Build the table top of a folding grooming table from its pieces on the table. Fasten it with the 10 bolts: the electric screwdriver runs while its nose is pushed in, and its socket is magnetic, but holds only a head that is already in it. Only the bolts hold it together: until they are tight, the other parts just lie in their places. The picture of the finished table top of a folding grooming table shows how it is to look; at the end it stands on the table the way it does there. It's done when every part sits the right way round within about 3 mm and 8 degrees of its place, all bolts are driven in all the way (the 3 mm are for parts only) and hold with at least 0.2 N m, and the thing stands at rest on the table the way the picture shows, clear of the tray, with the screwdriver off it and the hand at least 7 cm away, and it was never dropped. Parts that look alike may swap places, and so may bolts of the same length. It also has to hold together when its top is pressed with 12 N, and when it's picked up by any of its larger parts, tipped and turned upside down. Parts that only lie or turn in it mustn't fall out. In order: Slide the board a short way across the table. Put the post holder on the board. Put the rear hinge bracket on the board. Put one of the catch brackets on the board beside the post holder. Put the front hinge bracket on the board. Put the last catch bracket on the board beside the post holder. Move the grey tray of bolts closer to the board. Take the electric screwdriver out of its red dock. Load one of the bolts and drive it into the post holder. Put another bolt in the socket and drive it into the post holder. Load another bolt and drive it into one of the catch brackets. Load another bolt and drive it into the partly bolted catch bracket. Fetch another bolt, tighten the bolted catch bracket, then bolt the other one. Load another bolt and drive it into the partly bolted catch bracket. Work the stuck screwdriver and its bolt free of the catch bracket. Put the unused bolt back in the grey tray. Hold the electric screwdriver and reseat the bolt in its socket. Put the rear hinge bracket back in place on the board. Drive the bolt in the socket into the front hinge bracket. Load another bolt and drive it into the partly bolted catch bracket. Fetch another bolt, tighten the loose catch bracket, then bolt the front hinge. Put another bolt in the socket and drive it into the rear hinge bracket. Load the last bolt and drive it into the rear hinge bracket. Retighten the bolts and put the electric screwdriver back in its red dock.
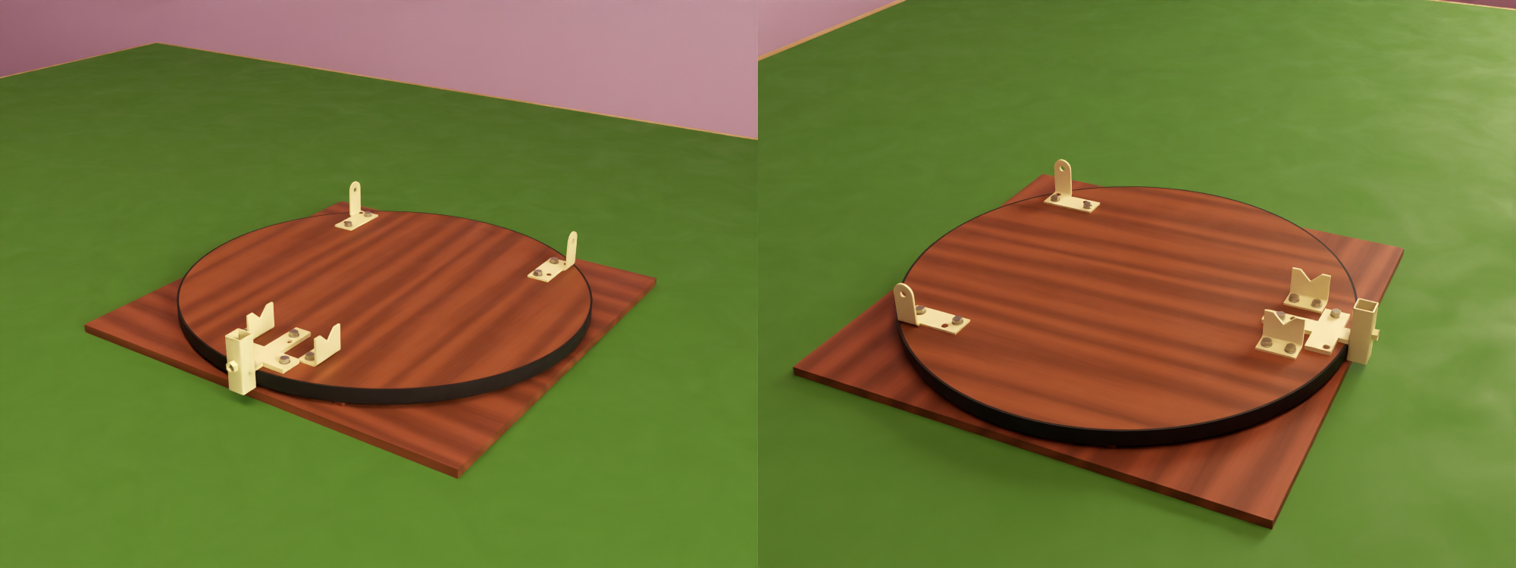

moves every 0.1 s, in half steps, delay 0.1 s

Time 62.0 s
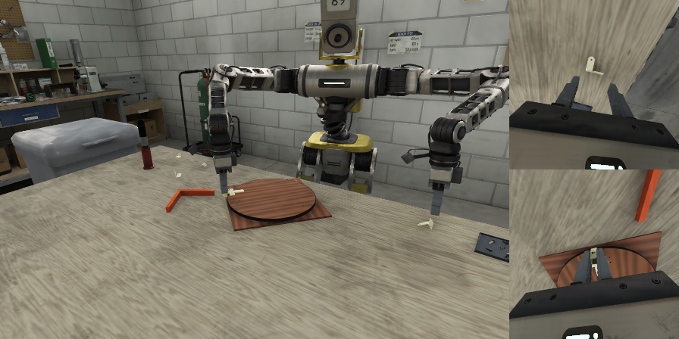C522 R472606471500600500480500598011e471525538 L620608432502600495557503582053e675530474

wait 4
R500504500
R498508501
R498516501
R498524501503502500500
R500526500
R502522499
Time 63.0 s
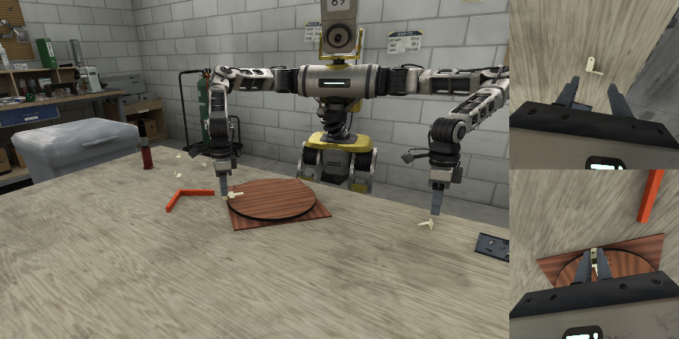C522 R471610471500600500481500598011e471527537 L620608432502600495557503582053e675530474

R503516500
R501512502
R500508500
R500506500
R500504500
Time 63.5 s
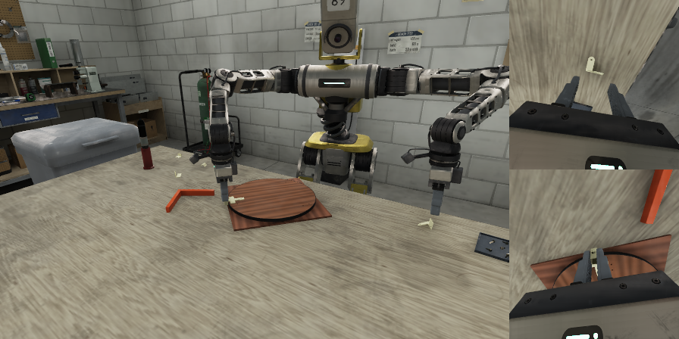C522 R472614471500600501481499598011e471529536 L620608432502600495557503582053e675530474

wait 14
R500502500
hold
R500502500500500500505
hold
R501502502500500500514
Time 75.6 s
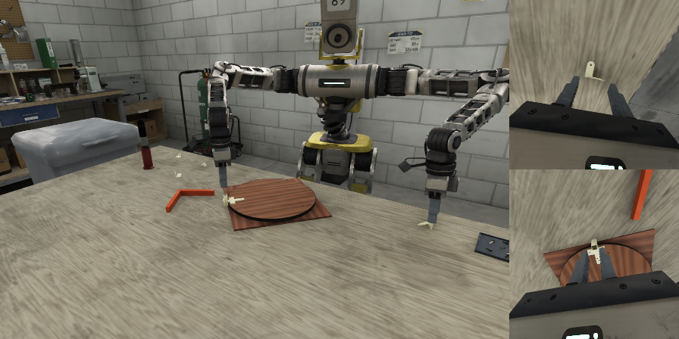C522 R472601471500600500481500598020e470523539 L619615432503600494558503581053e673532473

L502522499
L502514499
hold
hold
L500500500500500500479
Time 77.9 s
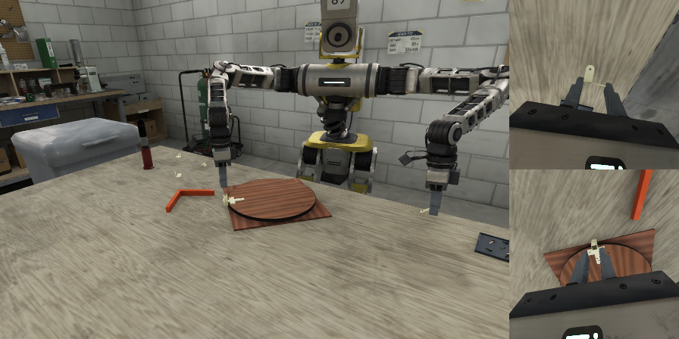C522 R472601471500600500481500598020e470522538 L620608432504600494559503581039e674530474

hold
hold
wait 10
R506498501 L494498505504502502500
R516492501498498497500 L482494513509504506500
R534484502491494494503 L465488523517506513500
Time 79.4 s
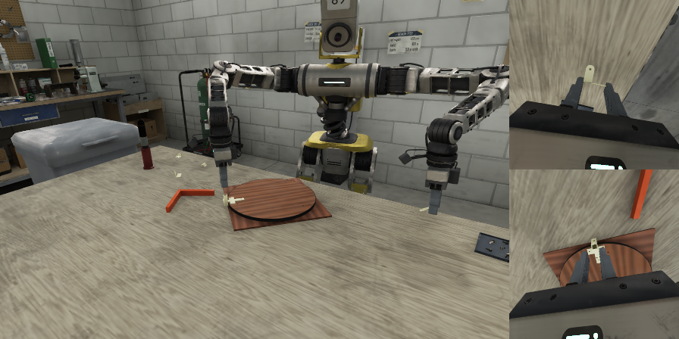C522 R472601471500600500481500598020e470522538 L619608433503600496559502580039e674530474

R555476504486492491500 L443482537528508522500
R574470506482490489495 L424476548538510529500
R584466506479486488500 L412468556542512534500
R588464508478486487500e488480531 L408464560544514537500e469506481
R588462508478486487500 L406462561545514539500
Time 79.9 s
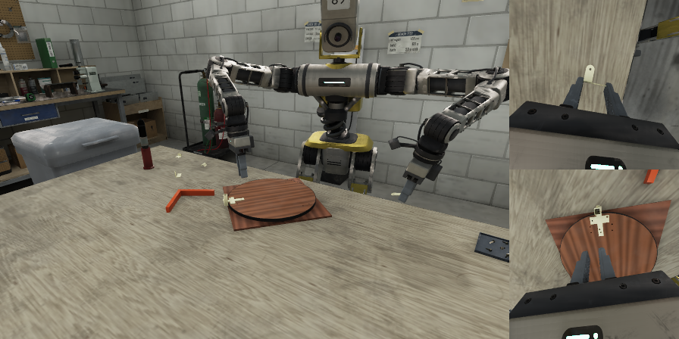C522 R490593472510598485472517594018e467518545 L601602445481594526567493574039e669531470

R589464507478486487500 L406460558545512541500
R594462506476486488500 L408460557543512543500
R595460508475488489497 L408458557542510544500
R595460508475488489507e501482509 L408458557542510544500
R592460507475486489500 L412458552541508542500
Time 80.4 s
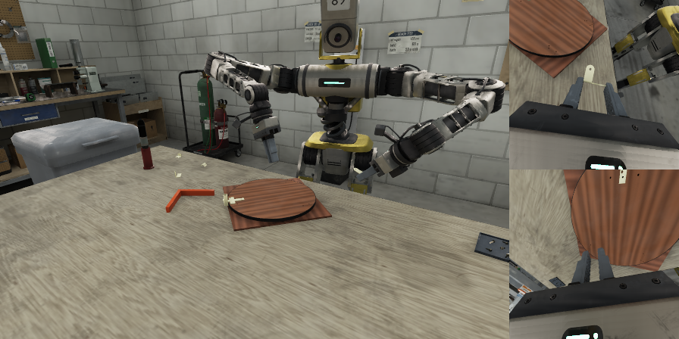C522 R515583474523591465464541584015e465514551 L576591461455563563578493562039e659538466

R592458507475486489500 L421460545535506538500e459538491
R593454509475488489500 L440466536530504530500
R594456510474488492500 L460476524521502522500
R589462507475490493500e518480477 L477486512512500513500
R580474498480492493500
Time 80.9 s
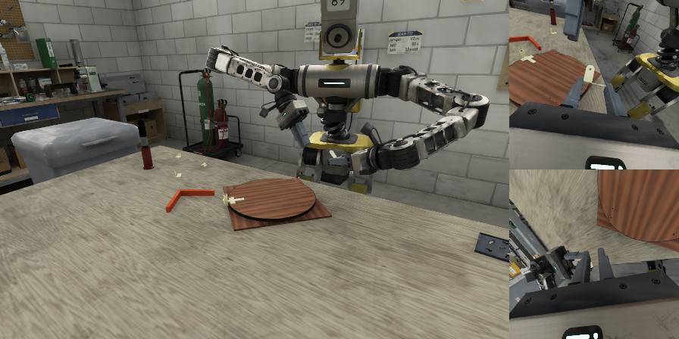C522 R540572476535578449460562567015e467509550 L559582470445530578582500557039e650547463

R566488492482494493500
R548504487489496495500
R531510485493496498500
R517514485
R507510490
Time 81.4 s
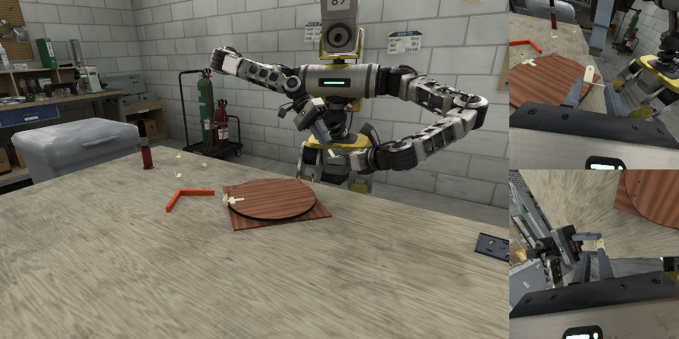C522 R553571473541570442459571558015e472510541 L559582471445529578582500557039e649548463

R502506496
hold
hold
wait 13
R500504497500502500500e503496498
R501508494502502499500
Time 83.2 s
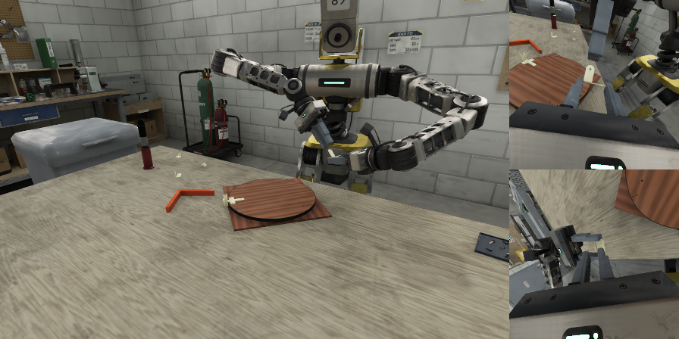C522 R554572473541570442459571557015e472512540 L559582471445529578582500557039e649548464

R506512491500502497500
R506518488500502497500
R508518487
R506516488500502500494
R504510492
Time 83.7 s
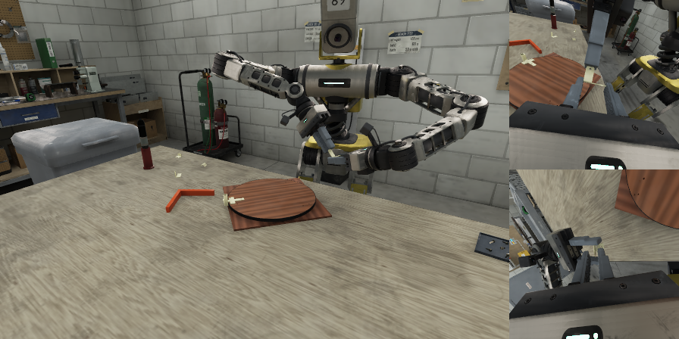C522 R555575470541570442462571559015e474514537 L559582471445529578582500557039e649548463

R502504496
hold
hold
R500502500500500500492
hold
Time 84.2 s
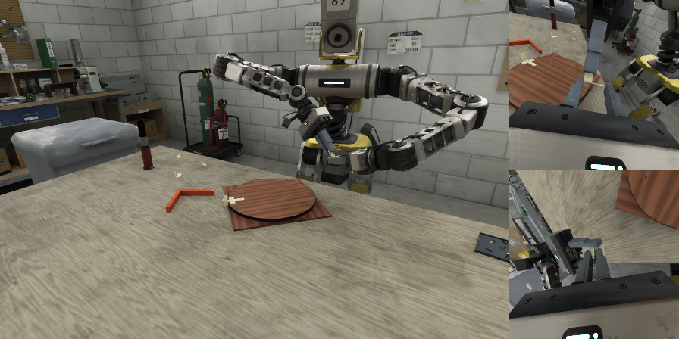C522 R556577469541570441462571559000e474515535 L559582470445529578582500557039e649548463

hold
hold
R500500500
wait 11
L500500500501500502507
hold
L500500500500500500514
L500500500500500500510
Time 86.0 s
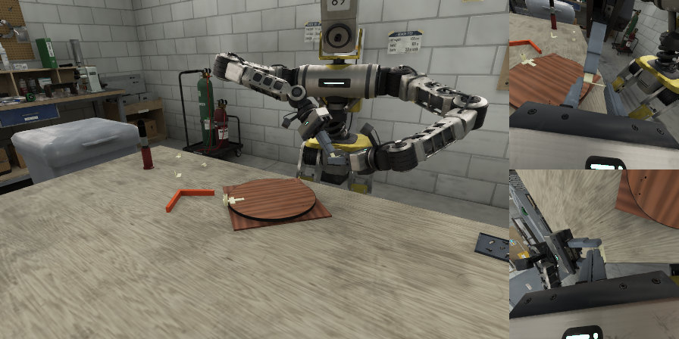C522 R556577469541570441462571559000e474515535 L559582471445528579582500557039e649548464

L500500500
hold
L502500499
L505498494
L513494483
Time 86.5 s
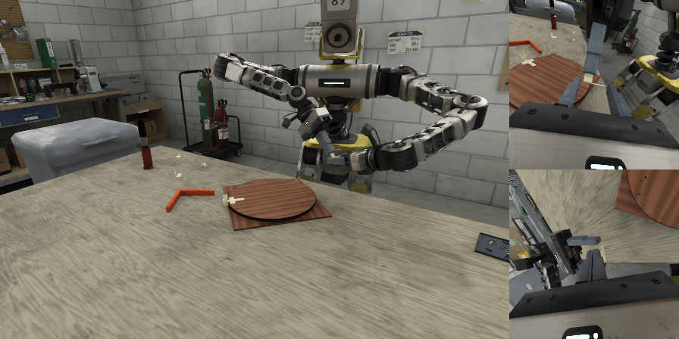C522 R556577469541570441462571559000e474516535 L559582470445528579582500557049e649548464

R498500501502502499500 L523490471497500500500
R498502504505506496500 L535488462493500498500
R496504508511514492500 L547490466482502496500
R494508512518524484500 L558494475471506494500
R489510515526534478500 L569500492457510489500e554452513
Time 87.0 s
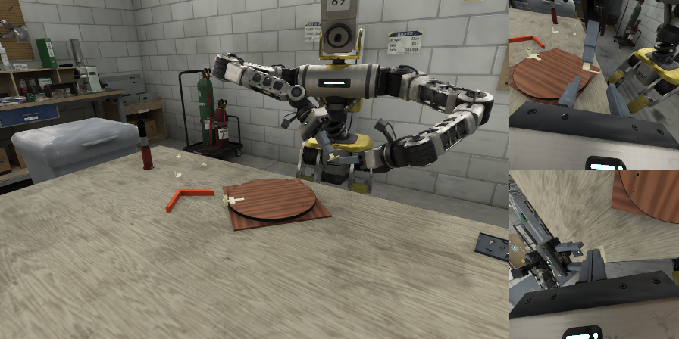C522 R555577470539572442470569566000e474516536 L568580462446537576582504556049e652545464

R485514521532542476500 L575504505447512484500
R484512522532546476500e494506505 L577506511443514482500
R485512523532548476500 L578508512441516481500
R485512523532548476500 L578508512442518478500
R485514523533550478500 L581504513442520475500
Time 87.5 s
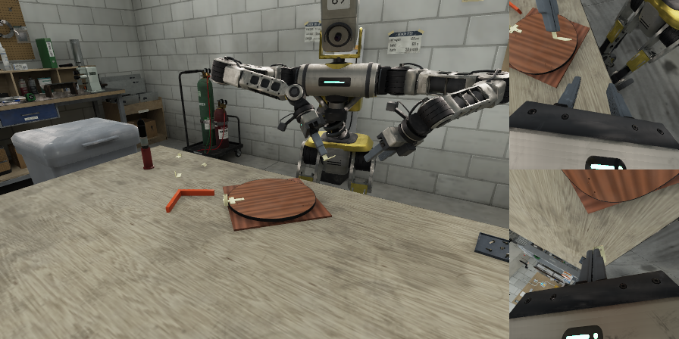C522 R551581476534579449515549586000e472519537 L588581464463576553590516540049e669533470

R484514522532550479500 L583502511444524474500
R484512522530552480500e495504506 L583502509446524473500
R482514523529552482500 L576500509451522474500
R483512525529552482500 L566498506457520475500
R483512525527554483500 L548498505467516479500
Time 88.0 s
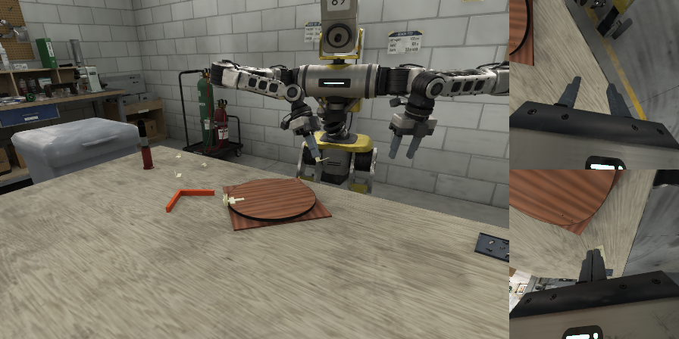C522 R547584482528586458561517577000e470522539 L609581467490599513599508514049e682529481

R484512522528556484500e498500501 L531500502481510487500
R485512523527556486500 L516500501492504493500
R485512523526556488500 L506500501498502497500
R485514523526556488500
R487512522525556490500
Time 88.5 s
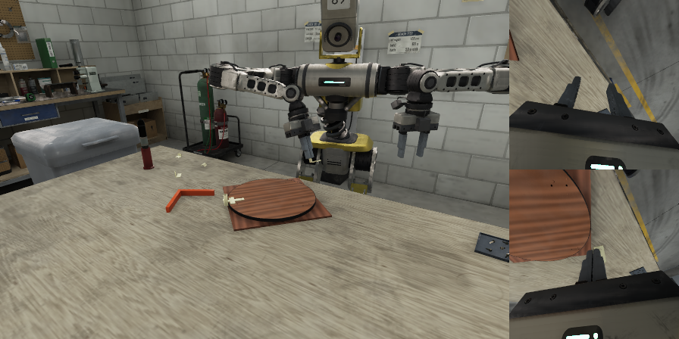C522 R543587488521592468593492537000e469523540 L615581467500600500600500507049e686528484

R485512523523558491500e500498503
R485510523521558492500
R485510523521558492500
R484510522521560495500
R485512523519560496500
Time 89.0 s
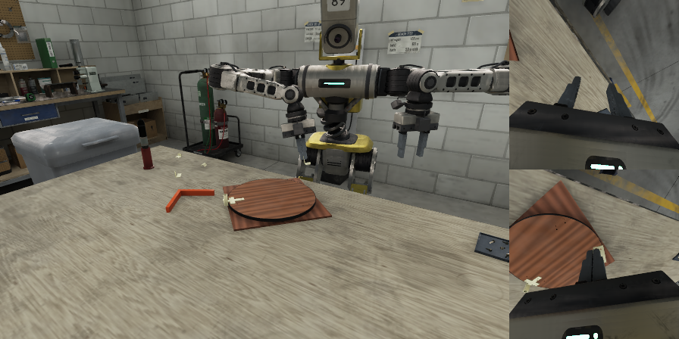C522 R539590495515596478596481482000e469524541 L615581467500600500600500507049e686529484

R485512523519560496500
R483512525519560499500
R483512525517562500500e502496499
R486512525516562501500
R485510523516560501500
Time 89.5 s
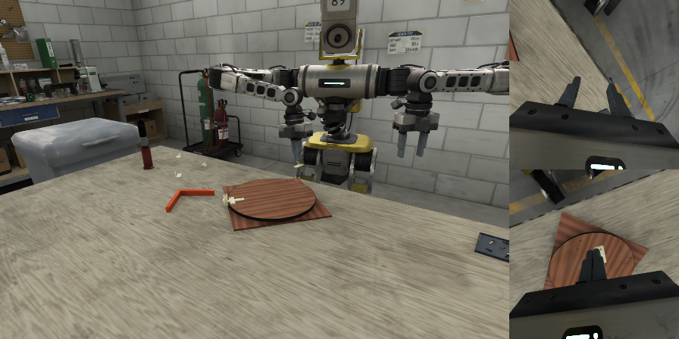C522 R535594501507599488570487430000e468525541 L615581467500600500600500507049e686529484

R485512523515560504500
R484514522514558505500
R489520518511550505500
R489526513508538504500
R493532508504522502500e502510496
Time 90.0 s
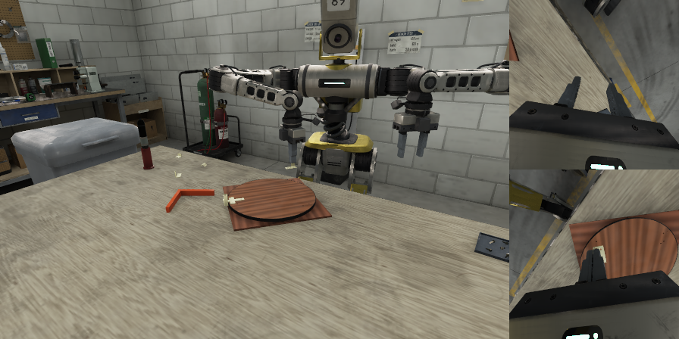C522 R531598506501600498527498404000e468526541 L615581467500600500600500507049e686529484

R496534505503510500500 Le500494500
R500526503
R500518500
R500510500500500500500
hold
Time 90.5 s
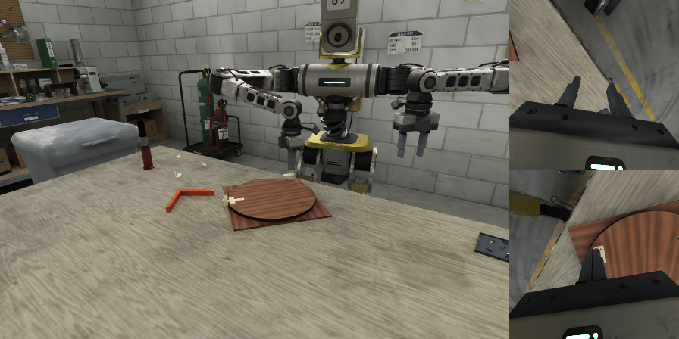C522 R530605507500600500520500402000e469529539 L615581467500600500600500507049e686528484

hold
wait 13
R500506500
R500512500
R500518500
R500522500
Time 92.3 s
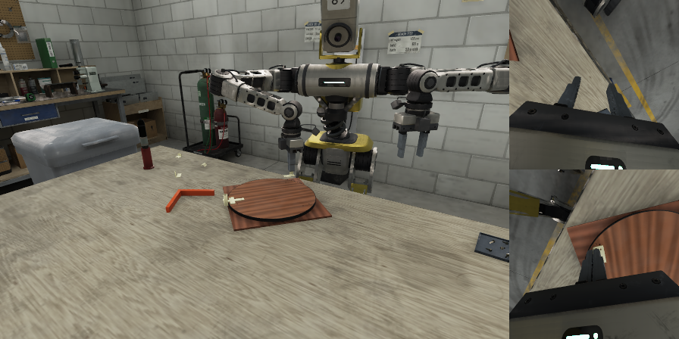C522 R530606507500600500520500402000e469529539 L615581467500600500600500507049e686528484

R500524500
R500522500
R499514498
R500510500500502500500
R500508500
